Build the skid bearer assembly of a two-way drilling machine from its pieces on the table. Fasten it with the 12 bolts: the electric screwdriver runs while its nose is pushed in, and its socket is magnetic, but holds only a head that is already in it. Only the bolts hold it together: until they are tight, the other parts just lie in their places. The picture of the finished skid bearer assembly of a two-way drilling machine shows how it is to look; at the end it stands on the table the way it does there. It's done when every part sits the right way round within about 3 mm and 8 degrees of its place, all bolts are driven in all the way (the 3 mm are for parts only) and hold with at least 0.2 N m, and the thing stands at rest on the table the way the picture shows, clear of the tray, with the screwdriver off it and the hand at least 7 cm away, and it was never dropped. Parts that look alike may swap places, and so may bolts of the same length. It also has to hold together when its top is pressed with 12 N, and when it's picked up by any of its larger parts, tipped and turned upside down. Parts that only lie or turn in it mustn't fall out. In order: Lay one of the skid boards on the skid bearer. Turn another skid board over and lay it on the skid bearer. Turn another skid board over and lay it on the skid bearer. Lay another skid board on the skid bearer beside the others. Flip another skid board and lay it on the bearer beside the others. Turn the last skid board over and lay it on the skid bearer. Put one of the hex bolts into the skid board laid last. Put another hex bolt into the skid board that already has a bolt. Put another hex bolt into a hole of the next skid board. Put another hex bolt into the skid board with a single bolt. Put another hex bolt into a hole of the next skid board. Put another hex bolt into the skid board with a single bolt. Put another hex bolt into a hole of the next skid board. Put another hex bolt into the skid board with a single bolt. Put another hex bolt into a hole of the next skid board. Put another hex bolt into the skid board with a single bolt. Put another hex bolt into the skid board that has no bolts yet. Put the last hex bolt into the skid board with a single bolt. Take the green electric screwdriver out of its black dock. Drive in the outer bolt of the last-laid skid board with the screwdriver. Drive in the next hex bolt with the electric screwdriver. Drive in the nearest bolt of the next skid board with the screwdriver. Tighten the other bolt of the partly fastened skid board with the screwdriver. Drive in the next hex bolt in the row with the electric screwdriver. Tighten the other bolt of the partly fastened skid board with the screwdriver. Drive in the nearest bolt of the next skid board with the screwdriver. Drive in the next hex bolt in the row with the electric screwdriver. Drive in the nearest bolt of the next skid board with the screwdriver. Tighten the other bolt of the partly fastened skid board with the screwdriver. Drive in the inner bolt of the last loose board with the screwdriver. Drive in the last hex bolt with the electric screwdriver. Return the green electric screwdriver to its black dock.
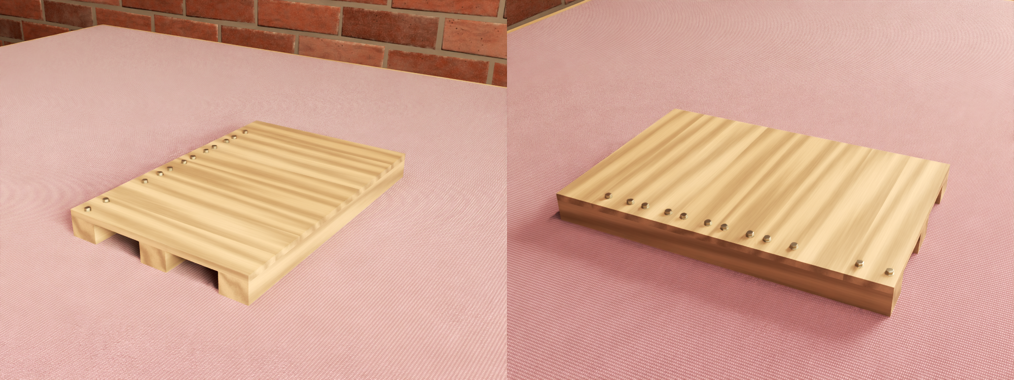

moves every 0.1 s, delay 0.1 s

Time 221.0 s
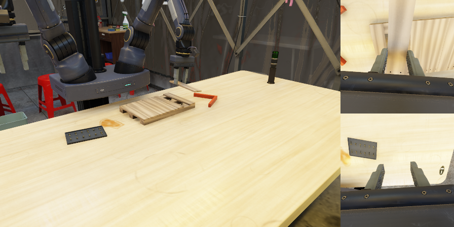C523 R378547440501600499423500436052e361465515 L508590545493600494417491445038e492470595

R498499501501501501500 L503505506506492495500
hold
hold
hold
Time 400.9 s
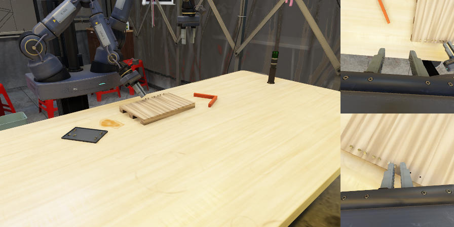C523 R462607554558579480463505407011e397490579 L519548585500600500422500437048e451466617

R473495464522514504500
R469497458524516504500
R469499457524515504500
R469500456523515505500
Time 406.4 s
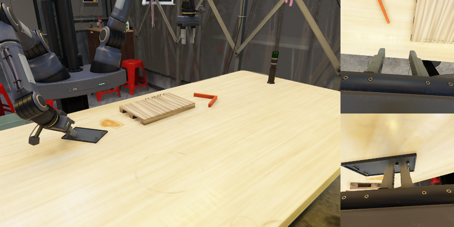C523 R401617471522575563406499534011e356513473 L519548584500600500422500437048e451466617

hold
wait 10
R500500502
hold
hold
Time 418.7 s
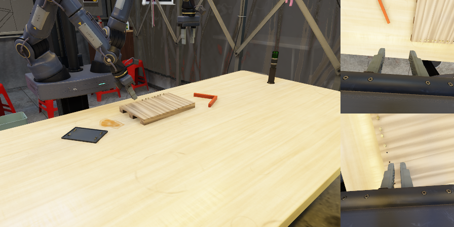C523 R452605537532593519554499416011e389487512 L519548585500600500422500437048e451466617

R474501448481481522500
R475501448479481520500
R476499448478481518500
R476499447477480517500
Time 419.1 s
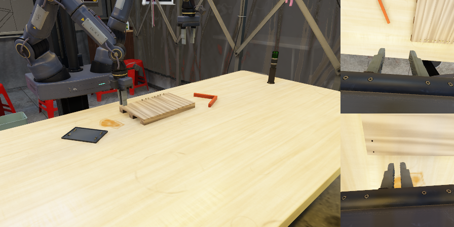C523 R442605517500600499574499433011e390487514 L519548585500600500422500437048e451466617

R477499447475480516500
R479502449475481514500
R483506454476482511500
R486511459477483509500
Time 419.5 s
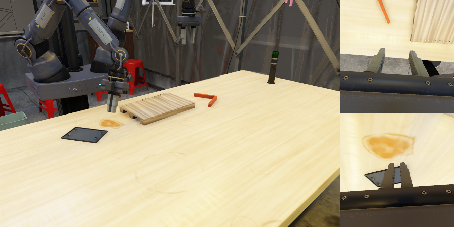C523 R432605495482591464590500456011e396489522 L519548585500600500422500437048e451466617

R490513471481486506500
R494513482487490503500
R496510490492494502500
R498507496
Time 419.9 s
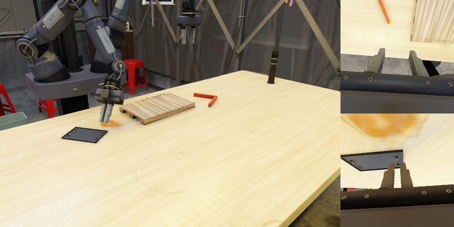C523 R428610482484577438597500475011e405495532 L519548585500600500422500437048e451466617

R499503499
hold
hold
hold
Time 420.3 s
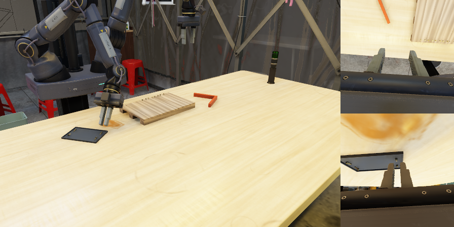C523 R428612481484575435597501477011e407497533 L519548585500600500422500437048e451466617

hold
hold
hold
hold
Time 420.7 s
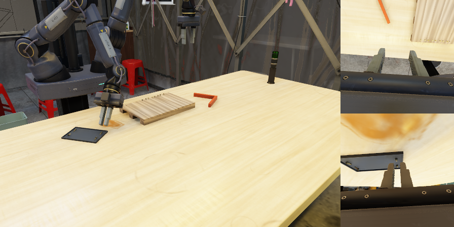C523 R428612481484575435597500477011e407497533 L519548585500600500422500437048e451466617

hold
hold
hold
hold
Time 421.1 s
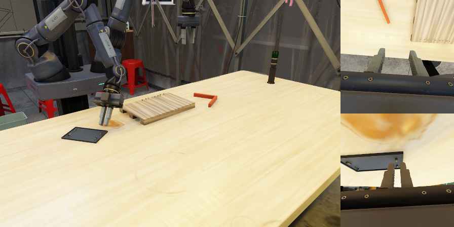C523 R428612481484575435597500477011e407497533 L519548585500600500422500437048e451466617

hold
hold
hold
hold
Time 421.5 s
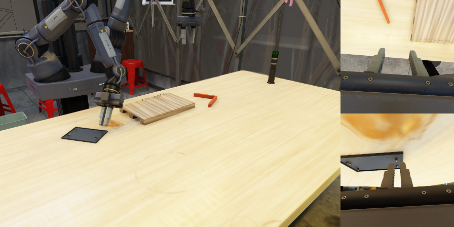C523 R428612481484575435597501477011e407497533 L519548585500600500422500437048e451466617

hold
hold
hold
hold
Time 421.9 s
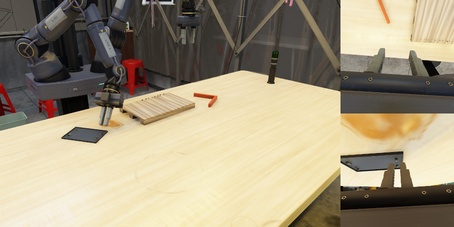C523 R428612481484575435597501477011e407497533 L519548585500600500422500437048e451466617

hold
hold
hold
hold
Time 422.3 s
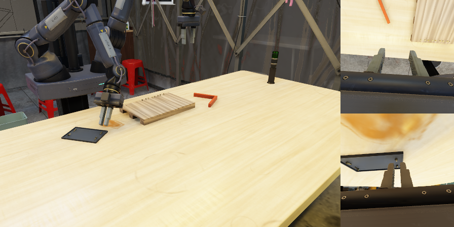C523 R428612481484575435597500477011e407497533 L519548585500600500422500437048e451466617

hold
hold
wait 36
R498501499499499500500
R497504494499498499500
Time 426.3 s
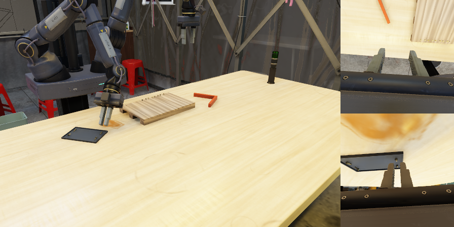C523 R428612481484575435597500477011e407497533 L519548585500600500422500437048e451466617

R496508491500497499500
R495509489500498500500
R495509490
R496505494500499500500
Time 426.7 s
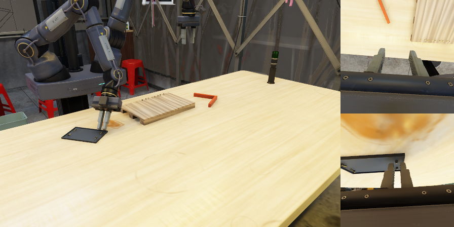C523 R427616477486574434598500480011e409500533 L519548585500600500422500437048e451466617

R497502498500498500500
R497500500500498500500
R496500501500498499500
R497500501
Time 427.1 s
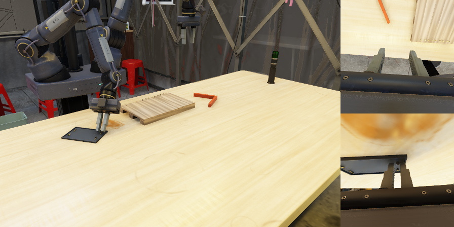C523 R426617476488574434598500482011e409501533 L519548585500600500422500437048e451466617

R498501501500499500500
hold
R499501500
R500501500
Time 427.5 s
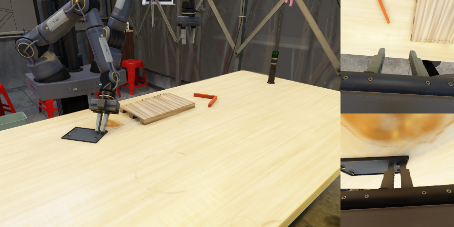C523 R425617476489574434599500483011e409501534 L519548585500600500422500437048e451466617

R500501500
hold
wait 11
R499499499
hold
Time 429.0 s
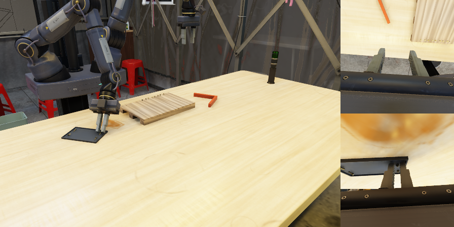C523 R426618476489574434599500483011e410501533 L519548585500600500422500437048e451466617

R499500499
hold
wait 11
R499500500500500500489
hold
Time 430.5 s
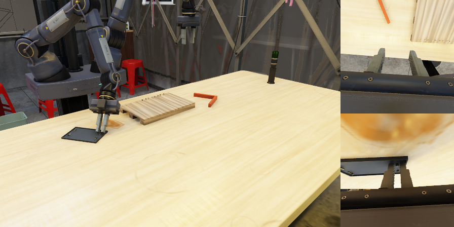C523 R426618476489574434599500483011e410501533 L519548585500600500422500437048e451466617

hold
hold
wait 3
R499498500
R499495500
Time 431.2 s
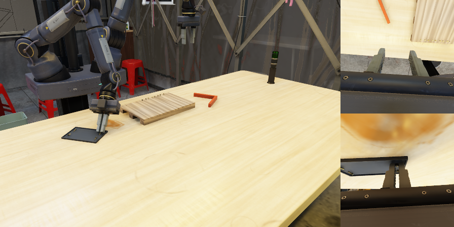C523 R426618476488574434599500483006e410501533 L519548585500600500422500437048e451466617

R500490502502500499500
R501484506505500499500
R504478513510501498500
R508474522516502497500
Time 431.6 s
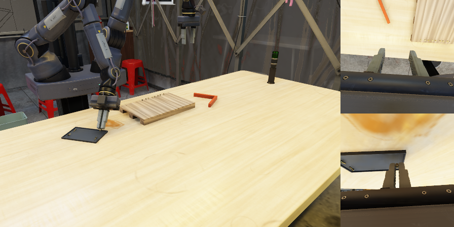C523 R426613478489577438599500483006e407497531 L519548585500600500422500437048e451466617

R513475533522503496500
R517479542526503495500
R520487549529503494500
R522493554530503493500
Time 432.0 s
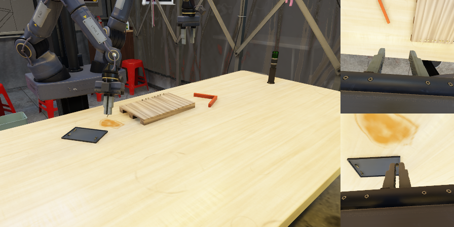C523 R433603492493593465598500479006e392486519 L519548585500600500422500437048e451466617

R522497556529503493500
R522498556529503493500
R524499558529503493500
R525499558529503492500
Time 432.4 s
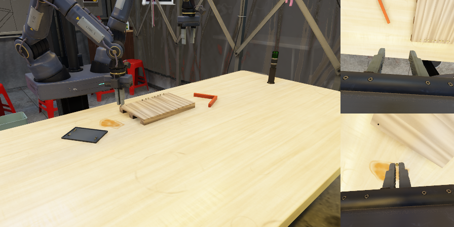C523 R442602515502600506597499475006e385488507 L519548585500600500422500437048e451466617

R525500558529503492500
R523502554528503492500
R520507548526503492500
R516511539522503493500
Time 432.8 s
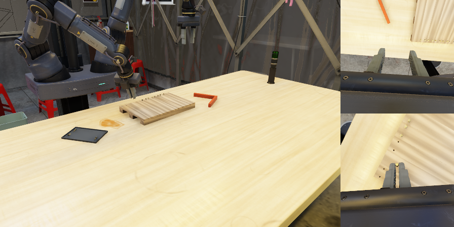C523 R453602538514589543596499471006e386500495 L519548585500600500422500437048e451466617

R510514526515502495500
R506513515509501497500
R502510507
R500506503
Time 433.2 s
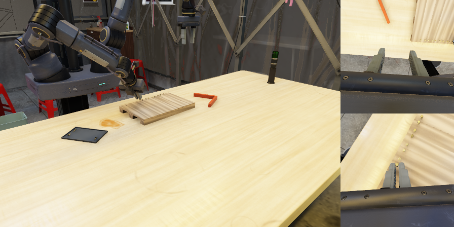C523 R458608547520578559595499469006e388515488 L519548585500600500422500437048e451466617

hold
hold
hold
R498500500501500500500
hold
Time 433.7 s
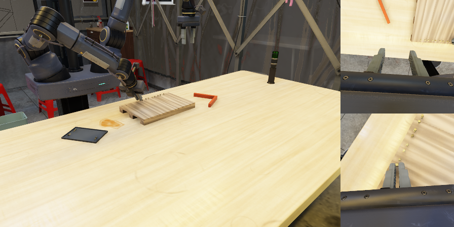C523 R458609548520578559595499469006e388516487 L519548585500600500422500437048e451466617

R499499500
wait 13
R498500501
hold
R498501501
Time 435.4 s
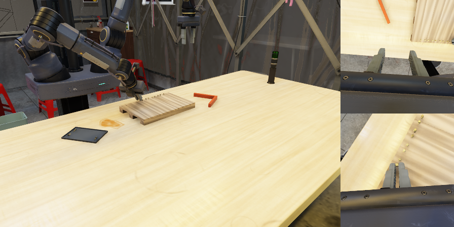C523 R458609548520577560595500469006e388517487 L519548585500600500422500437048e451466617

R498502501
R498502502
R498502501
R499502501
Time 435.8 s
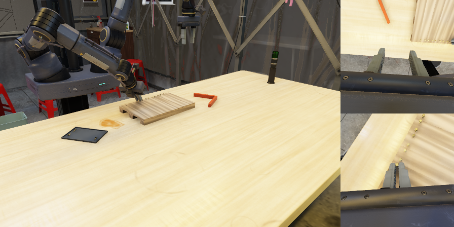C523 R457610548520577560595500469006e388517487 L519548585500600500422500437048e451466617

R499502500
hold
hold
R499500500
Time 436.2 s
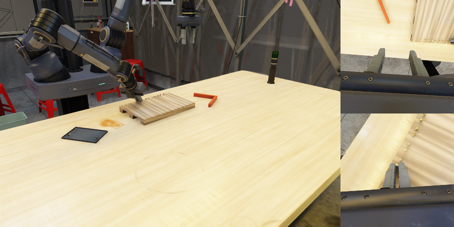C523 R457611548520577560595500469006e389518487 L519548585500600500422500437048e451466617

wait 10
R498499500
hold
R498500500
hold
